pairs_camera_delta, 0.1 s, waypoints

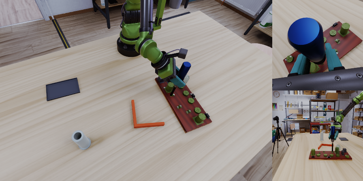R 187 -44 585, 71 47 53, -12 82 -56, 37. Camera 588, 7 -56 -83

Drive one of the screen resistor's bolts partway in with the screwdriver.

position x=-1 y=+1 z=+2 rotation rx=-0.6 ry=+0.5 rz=-0.5 grip=-36
